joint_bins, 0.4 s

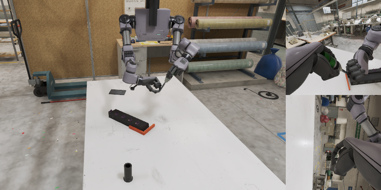R joints 43 -4 56 71 -88 -139, 648 1 271, 55 66 -51, -65 72 23, 0, tips 15 40 108, 21 51 110, 5 44 66, -12 42 58, -28 39 53. L joints 42 -10 85 31 -88 -5, 653 54 384, -5 -48 -88, -88 44 -19, 29, tips 15 -24 124, 22 -68 126, 5 -68 125, -12 -43 56, -28 -40 51. Torso joints 563. Base. Camera 1800 -199 831, -89 7 -45, 7 100 2

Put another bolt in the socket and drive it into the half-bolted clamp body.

128 128 128 128 128 128 2 128 128 128 128 128 128 128 128 128 128 128 128 128 128 128 128 130 129 136 127 121 36 128 128 128 128 128 128 128 128 128 128 128 128 128 128 128 128 128 128 128
